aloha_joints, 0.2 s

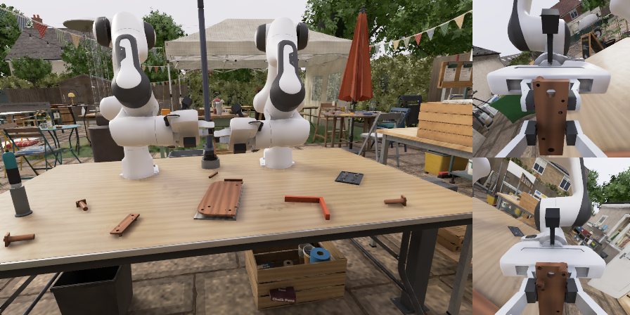R joints 24 15 -6 129 105 81 -175, 541 -11 280, 0 100 0, 87 0 50, 32. L joints 13 21 5 125 102 79 4, 556 10 255, -2 -100 -1, -87 2 -50, 32. Camera 1301 -38 380, -96 13 -25, 14 99 -3
[0.229, 0.363, 0.082, 2.178, 1.788, 1.385, 0.062, 0.40, 0.412, 0.270, -0.100, 2.250, 1.841, 1.407, -3.060, 0.40]

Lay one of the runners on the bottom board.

[0.229, 0.363, 0.082, 2.177, 1.788, 1.385, 0.063, 0.00, 0.412, 0.270, -0.099, 2.250, 1.842, 1.407, -3.061, 0.60]
